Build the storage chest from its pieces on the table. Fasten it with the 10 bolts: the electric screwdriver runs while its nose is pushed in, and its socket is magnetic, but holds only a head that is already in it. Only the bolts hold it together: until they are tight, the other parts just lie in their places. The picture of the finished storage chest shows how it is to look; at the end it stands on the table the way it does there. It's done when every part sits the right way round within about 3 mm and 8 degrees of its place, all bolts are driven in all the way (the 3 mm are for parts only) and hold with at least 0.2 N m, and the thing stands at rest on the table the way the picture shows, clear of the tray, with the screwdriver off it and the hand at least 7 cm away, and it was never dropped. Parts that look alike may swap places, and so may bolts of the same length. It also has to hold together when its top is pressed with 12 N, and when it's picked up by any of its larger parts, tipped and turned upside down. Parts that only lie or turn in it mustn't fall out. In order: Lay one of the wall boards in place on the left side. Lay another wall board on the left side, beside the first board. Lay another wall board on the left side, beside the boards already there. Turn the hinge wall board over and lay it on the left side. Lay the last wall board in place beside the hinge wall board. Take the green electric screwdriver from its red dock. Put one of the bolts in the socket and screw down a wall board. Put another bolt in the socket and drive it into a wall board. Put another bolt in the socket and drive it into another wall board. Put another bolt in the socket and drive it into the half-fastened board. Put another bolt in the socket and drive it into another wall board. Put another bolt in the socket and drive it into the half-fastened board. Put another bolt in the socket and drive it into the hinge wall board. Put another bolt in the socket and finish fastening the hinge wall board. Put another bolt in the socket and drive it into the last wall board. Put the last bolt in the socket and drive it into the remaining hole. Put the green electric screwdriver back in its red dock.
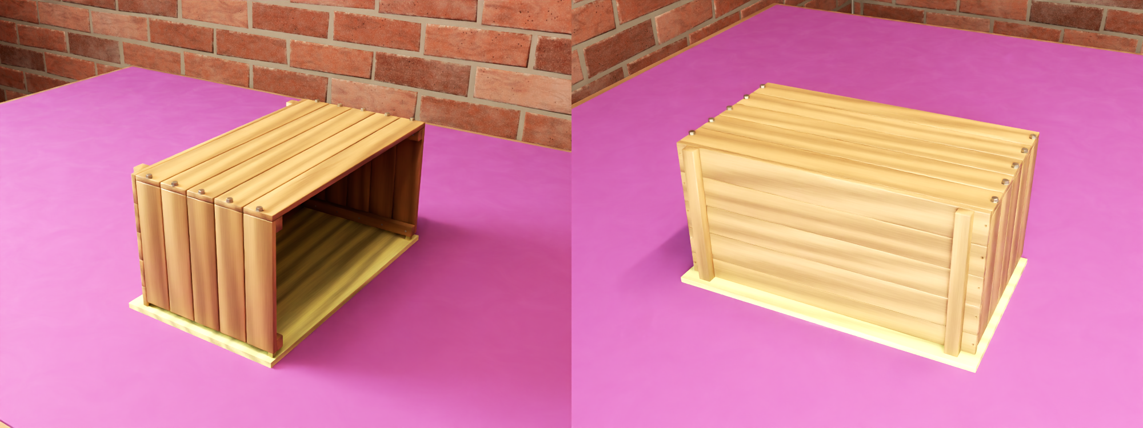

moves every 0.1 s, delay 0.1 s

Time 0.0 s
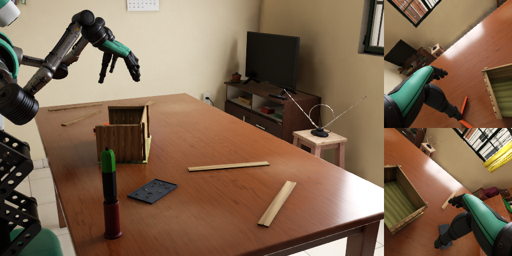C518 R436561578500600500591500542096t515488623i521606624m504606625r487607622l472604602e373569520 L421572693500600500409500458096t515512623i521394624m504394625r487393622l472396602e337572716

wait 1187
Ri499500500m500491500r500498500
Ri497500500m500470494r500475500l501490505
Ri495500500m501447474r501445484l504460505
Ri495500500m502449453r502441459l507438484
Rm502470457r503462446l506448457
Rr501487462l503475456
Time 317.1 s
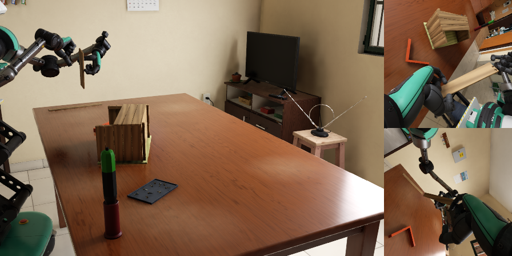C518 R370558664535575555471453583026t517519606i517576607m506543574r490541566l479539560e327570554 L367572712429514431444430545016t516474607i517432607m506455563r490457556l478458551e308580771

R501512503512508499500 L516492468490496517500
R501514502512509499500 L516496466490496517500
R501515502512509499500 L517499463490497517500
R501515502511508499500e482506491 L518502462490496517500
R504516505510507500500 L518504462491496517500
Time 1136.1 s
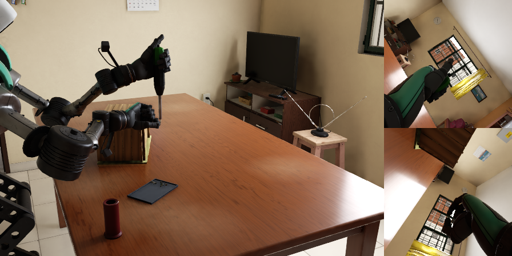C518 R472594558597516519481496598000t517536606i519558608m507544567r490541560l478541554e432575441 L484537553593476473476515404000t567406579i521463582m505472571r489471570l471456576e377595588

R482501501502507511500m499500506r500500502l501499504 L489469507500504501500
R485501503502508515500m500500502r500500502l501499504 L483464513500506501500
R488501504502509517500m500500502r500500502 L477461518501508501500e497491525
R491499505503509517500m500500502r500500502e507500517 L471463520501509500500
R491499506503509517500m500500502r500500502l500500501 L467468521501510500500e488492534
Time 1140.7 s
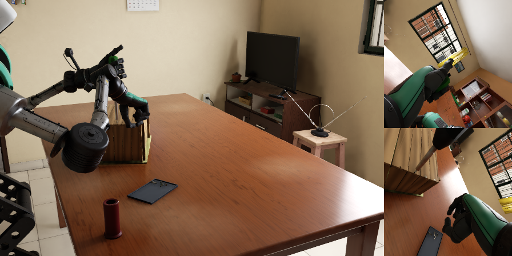C518 R452601564520597488554499584000t517536606i519558608m506544574r490540566l478539560e434583469 L437549585567477429431515429000t567406579i521463582m505472571r489471570l471456576e315600622

hold
hold
hold
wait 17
L499501500
L500505501
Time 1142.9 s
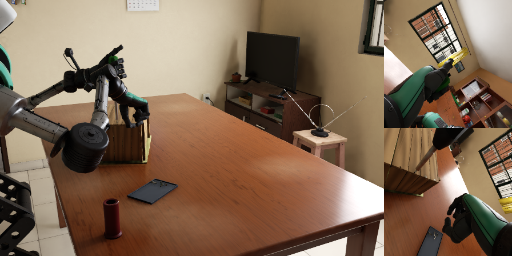C518 R452601564520597488554499584000t517536606i519558608m506544574r490540566l478539560e434583469 L437549585567477429431515429000t567406579i521463582m505472571r489471570l471456576e315600622

L500506501
L500502499
hold
L500500500
L499501500
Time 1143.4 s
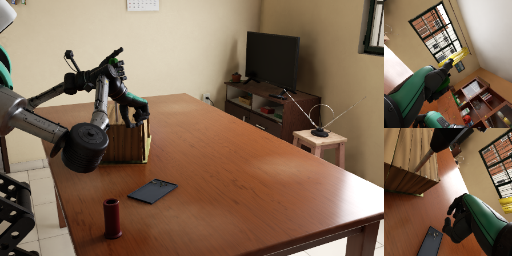C518 R452601564520597488554499584000t517536606i519558608m506544574r490540566l478539560e434583469 L438551586567477430431515429000t567406579i521463582m505472571r489471570l471456576e314601621

L499502499
L499501499
L499500499501500500500
hold
hold
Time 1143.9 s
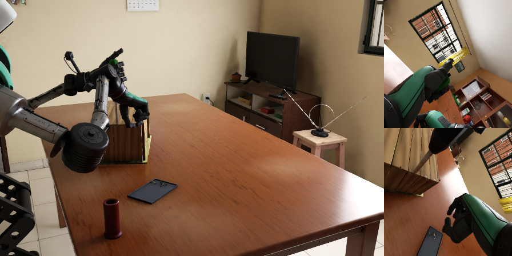C518 R452601564520597488554499584000t517536606i519558608m506544574r490540566l478539560e434583469 L437552585567477430431515429000t567406579i521463582m505472571r489471570l471456576e313601620

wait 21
R501501499501500501500 L500500500
R504507496502501502500 L500502500
R509515491503502505500 L500504499
R515525485505502508500 L500506499
R520533479507503510500e490510466 L501506500
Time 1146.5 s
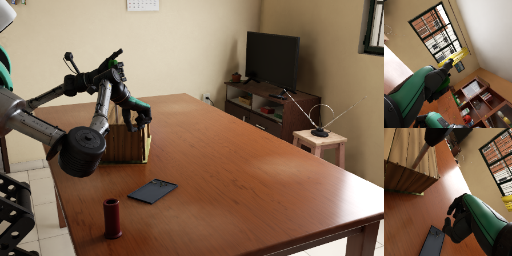C518 R454605562515598491556499583000t517536606i519558608m506544574r490540566l478539560e433585466 L437553585567477429431516429000t567406579i521463582m506472571r489471570l471456576e313601620

R522538476508504511500 L501506501
R523539475508504512500 L501506501
R523539476508504512500
R523538478508504511500 L501506502
R521536482507504509500
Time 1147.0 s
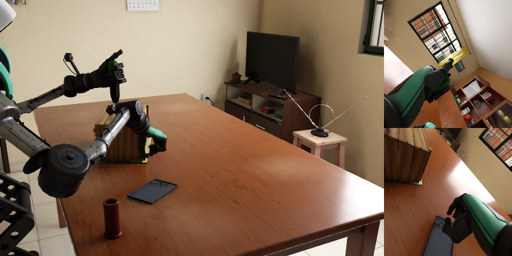C518 R465625550495600504561500579000t517536606i519558608m506544574r490540566l479539560e427590450 L437554585567478429431516430000t567406579i521463582m506472571r490471570l471456576e313601620

R516532487505503507500
R509525494503501504500
R503518499 L501506503
hold
hold
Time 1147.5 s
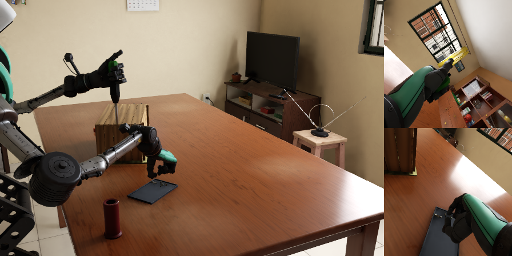C518 R470638546486598511563500577000t517536606i519558608m506544574r490540566l478539560e423593446 L437554585567478429431516430000t567406579i521463582m506472571r490471570l471456576e313601620

R500500501
hold
L501506502
hold
hold
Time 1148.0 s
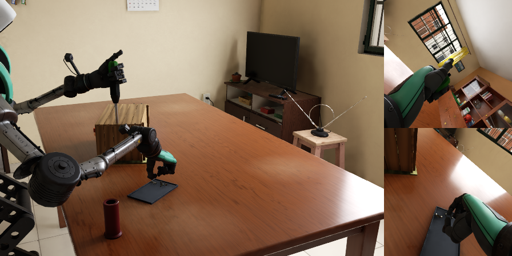C518 R470638546486598511563500577000t517536606i519558608m506544574r490540566l478539560e423593446 L437554585567478429431516430000t567406579i521463582m506472571r490471570l471456576e313602619

hold
hold
L501506503
hold
hold
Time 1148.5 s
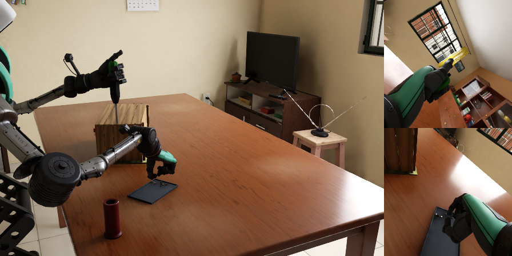C518 R470638546486598511563500577000t517536606i519558608m506544574r490540566l478539560e423593446 L437554585567478429431516430000t567406579i521463582m506472571r490471570l471456576e313602619

hold
L501506502
L500506502
hold
L501506503
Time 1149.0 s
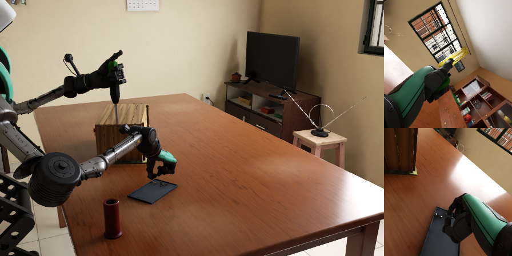C518 R470638546486598511563500577000t517536606i519558608m506544574r490540566l478539560e423593446 L437554585567478429431516430000t567406579i521463582m506472571r490471570l471456576e312602619

hold
hold
L501506502
hold
hold
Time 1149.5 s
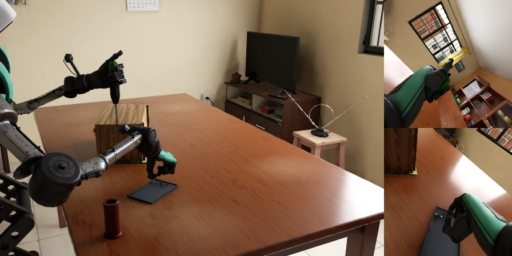C518 R470638546486598511563500577000t517536606i519558608m506544574r490540566l478539560e423593446 L437554585567478429431516430000t567406579i521463582m506472571r490471570l471456576e312602619

hold
L501506502
hold
hold
hold
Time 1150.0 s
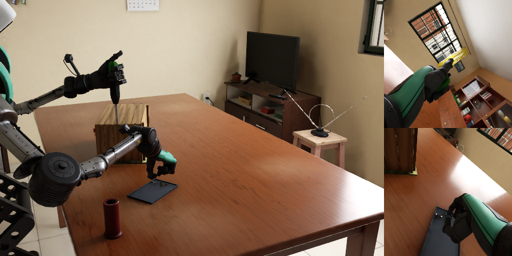C518 R470638546486598511563500577000t517536606i519558608m506544574r490540566l478539560e423593446 L437554585567478429431516430000t567406579i521463582m506472571r490471570l471456576e312602619

L501506502
hold
hold
hold
hold
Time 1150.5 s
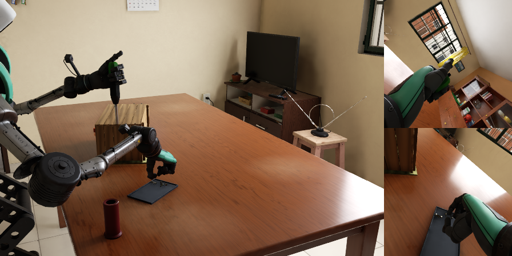C518 R470638546486598511563500577000t517536606i519558608m506544574r490540566l479539560e423593446 L437555585567478429431516430000t567406579i521463582m506472571r490471570l471456576e312602619

hold
hold
hold
hold
L501505501
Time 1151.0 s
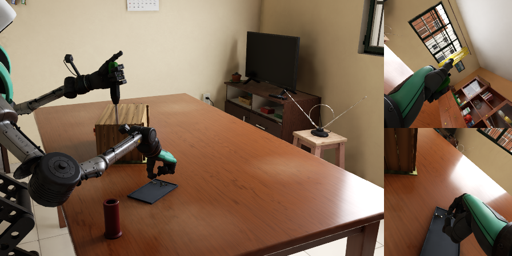C518 R470638546486598511563500577000t517536606i519558608m506544574r490540566l479539560e423593446 L437555585567478429431516429000t568406579i521463582m506472572r490471571l471456576e312602619

hold
hold
hold
L501503501
L501501501
L500499501
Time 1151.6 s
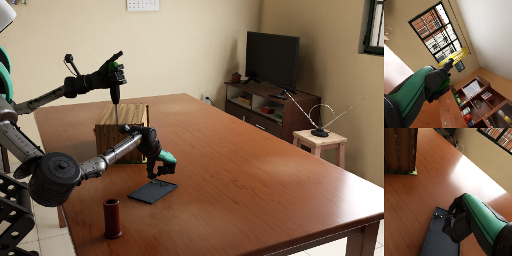C518 R470638546486598511563500577000t517536606i519558608m506544574r490540566l478539560e423593446 L437555585567478429431516430000t568406579i521463582m506472571r490471571l471456576e313602619

L500499501e499500499
Le499501498
Le499501498
Le499501499
Le499501499
Le499501500
